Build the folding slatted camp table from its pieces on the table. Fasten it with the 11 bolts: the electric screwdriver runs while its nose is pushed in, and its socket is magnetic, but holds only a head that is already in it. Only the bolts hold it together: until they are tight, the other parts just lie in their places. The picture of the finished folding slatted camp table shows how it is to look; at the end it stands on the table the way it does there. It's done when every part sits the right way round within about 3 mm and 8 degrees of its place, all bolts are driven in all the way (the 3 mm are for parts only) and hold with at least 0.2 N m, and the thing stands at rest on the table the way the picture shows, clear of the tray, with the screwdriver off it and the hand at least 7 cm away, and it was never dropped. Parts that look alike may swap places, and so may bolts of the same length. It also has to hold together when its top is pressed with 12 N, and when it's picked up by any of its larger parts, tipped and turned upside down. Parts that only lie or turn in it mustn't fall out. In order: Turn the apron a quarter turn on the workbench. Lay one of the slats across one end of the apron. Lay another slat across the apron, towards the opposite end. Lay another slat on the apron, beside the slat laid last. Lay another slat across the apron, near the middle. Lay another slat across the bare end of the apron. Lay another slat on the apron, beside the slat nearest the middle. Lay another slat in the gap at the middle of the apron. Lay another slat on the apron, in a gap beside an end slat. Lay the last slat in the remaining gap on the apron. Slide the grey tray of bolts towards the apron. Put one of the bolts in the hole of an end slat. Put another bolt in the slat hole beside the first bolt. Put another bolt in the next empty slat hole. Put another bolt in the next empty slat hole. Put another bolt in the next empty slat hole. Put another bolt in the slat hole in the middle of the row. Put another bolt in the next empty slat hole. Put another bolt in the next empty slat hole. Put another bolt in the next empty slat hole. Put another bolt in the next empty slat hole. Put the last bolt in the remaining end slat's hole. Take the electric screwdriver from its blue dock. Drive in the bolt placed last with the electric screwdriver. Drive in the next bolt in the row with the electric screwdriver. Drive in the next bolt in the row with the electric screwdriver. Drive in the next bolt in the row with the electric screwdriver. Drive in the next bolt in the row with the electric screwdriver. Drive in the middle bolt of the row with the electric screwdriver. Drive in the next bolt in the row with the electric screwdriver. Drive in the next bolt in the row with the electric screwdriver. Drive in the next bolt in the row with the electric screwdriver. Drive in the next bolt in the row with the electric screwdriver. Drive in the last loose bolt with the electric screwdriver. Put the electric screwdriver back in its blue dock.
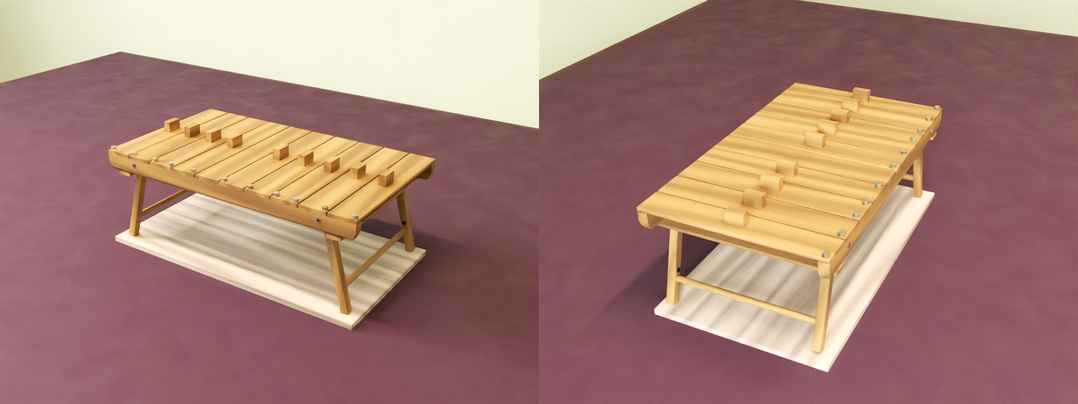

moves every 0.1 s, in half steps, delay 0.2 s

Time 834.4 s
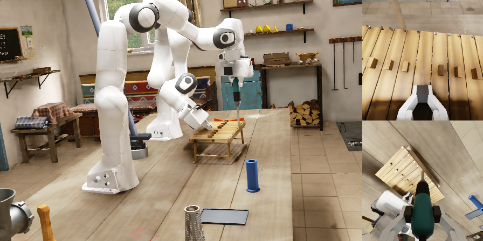C513 R557571710500600500551500414031e458489649 L525616707570569481474500403000e490487785

R500516498
R500514500
R500514500
hold
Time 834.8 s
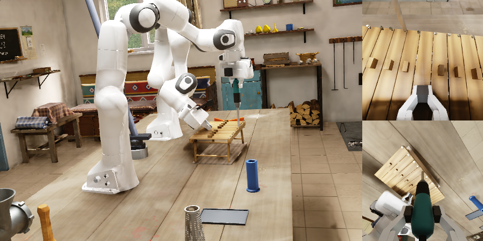C513 R557572710500600500551500414031e459489649 L525616707570569481474500403000e490487785

hold
hold
hold
hold
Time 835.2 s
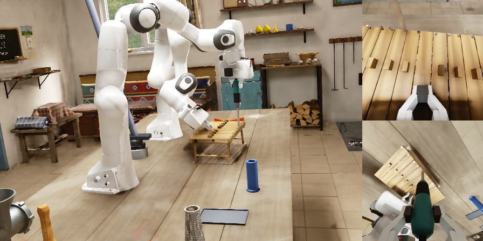C513 R557572710500600500551500414031e459489649 L525616707570569481474500403000e490487785

hold
hold
hold
hold
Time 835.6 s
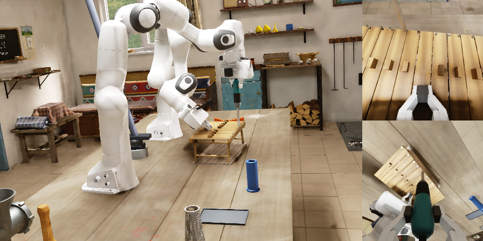C513 R557572710500600500551500414031e459489649 L525616707570569481474500403000e490487785

R500512500
hold
hold
R500512498
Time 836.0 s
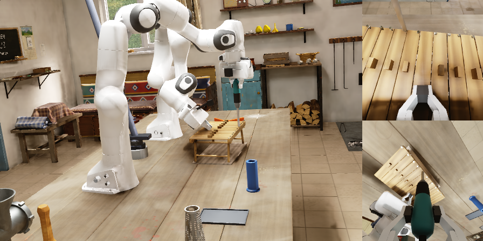C513 R558572710500600500551500414031e459489649 L525616707570569481474500403000e490487785

hold
hold
hold
hold
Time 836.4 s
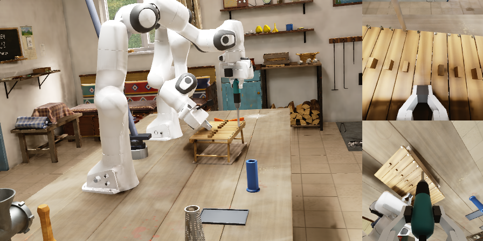C513 R557572710500600500551500414031e459489649 L525616707570569481474500403000e490487785

R500512500
hold
hold
hold
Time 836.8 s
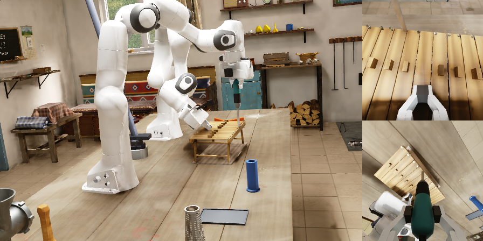C513 R558572710500600500551500414031e459489649 L525616707570569481474500403000e490487785

hold
hold
hold
hold
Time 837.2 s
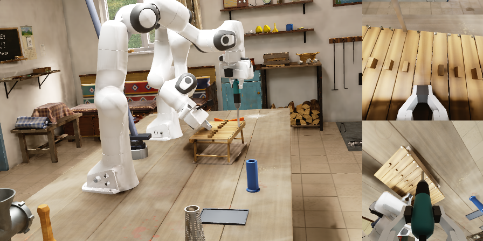C513 R558572710500600500551500414031e459489649 L525616707570569481474500403000e490487785

R500512498
hold
hold
R500512500
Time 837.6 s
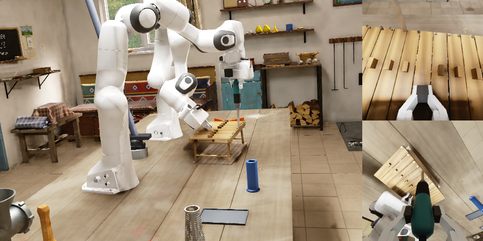C513 R557573710500600500551500414031e459489649 L525616707570569481474500403000e490487785

hold
hold
hold
hold
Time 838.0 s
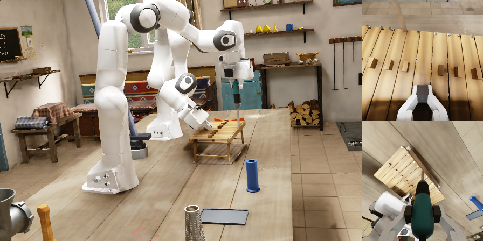C513 R558573710499600500551500414031e459489649 L525616707570569481474500403000e490487785

hold
hold
hold
hold
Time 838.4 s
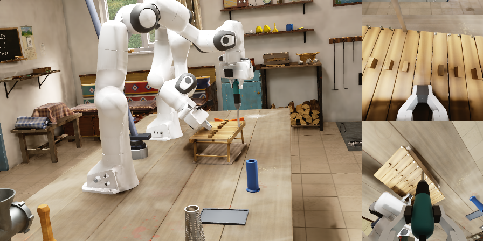C513 R558573710500600500551500414031e459489649 L525616707570569481474500403000e490487785

hold
hold
hold
hold
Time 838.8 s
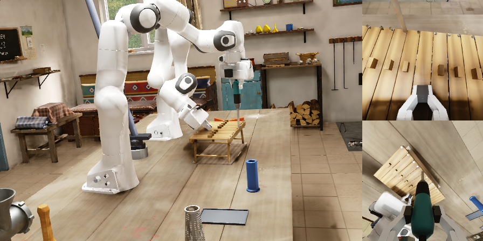C513 R558573710500600500551500414031e459489649 L525616707570569481474500403000e490487785

hold
hold
hold
hold
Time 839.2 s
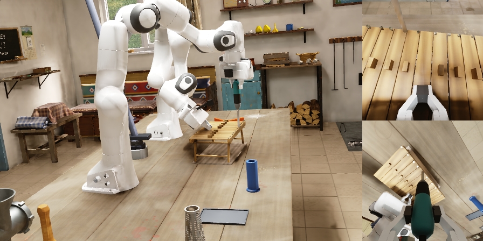C513 R558573710500600500551500414031e459489649 L525616707570569481474500403000e490487785

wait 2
R500502500
R500494498
hold
R500510500
R500514500
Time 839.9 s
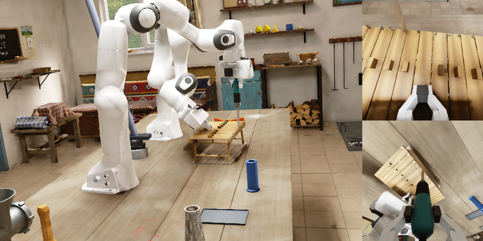C513 R557572710500600500551500414031e459489649 L525616707570569481474500403000e490487785

R500516500
R500512500
hold
R500504500
